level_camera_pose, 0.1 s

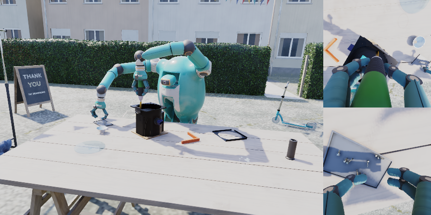R -472 555 1676, -13 99 4, -95 -13 28, 40, tips 0 -29 130, 12 28 131, -12 28 131. L -129 294 1440, 2 100 -2, -96 2 29, 26, tips 0 21 144, 12 -23 146, -12 -22 146. Base. Camera 587, 1 26 97, 100 -3 0
R382639669487599504405487528040t500500500i500500500m500500500 L468573610502600498404502529026t500500500i500500500m500500500 B500500500

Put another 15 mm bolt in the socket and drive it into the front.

L468575610502600498404503529011t500481492i500518494m500515495
